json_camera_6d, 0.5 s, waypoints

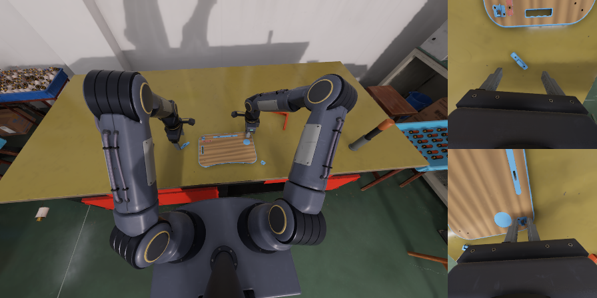R 136 -88 851, 0 51 86, 4 -86 51, 19. L -229 -45 787, 0 51 86, -4 86 -51, 85. Base. Camera 718, 0 -51 -86
{"right": {"position": [0.136, -0.088, 0.851], "rotation": [-0.999, -0.035, 0.019, 0.039, -0.859, 0.510], "gripper": 0.019}, "left": {"position": [-0.229, -0.045, 0.787], "rotation": [0.999, 0.037, -0.019, -0.041, 0.858, -0.511], "gripper": 0.085}, "base": [0.000, 0.000, 0.000]}

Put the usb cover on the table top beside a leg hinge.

{"right": {"position": [0.137, -0.109, 0.815], "rotation": [-0.999, -0.034, 0.019, 0.039, -0.860, 0.509], "gripper": 0.019}, "left": {"position": [-0.229, -0.045, 0.787], "rotation": [0.999, 0.037, -0.018, -0.042, 0.858, -0.512], "gripper": 0.085}, "base": [0.000, 0.000, 0.000]}
